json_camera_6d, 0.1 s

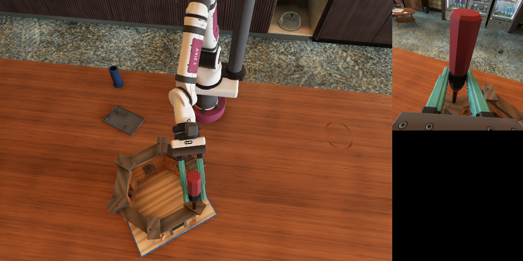R -4 157 653, 12 99 -12, -99 11 -7, 30. Camera 936, 0 -53 -85
{"arm": {"position": [-0.004, 0.157, 0.653], "rotation": [0.060, -0.129, -0.990, -0.991, 0.112, -0.075], "gripper": 0.030}}

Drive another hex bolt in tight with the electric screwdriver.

{"arm": {"position": [-0.004, 0.159, 0.656], "rotation": [0.060, -0.126, -0.990, -0.991, 0.113, -0.074], "gripper": 0.000}}
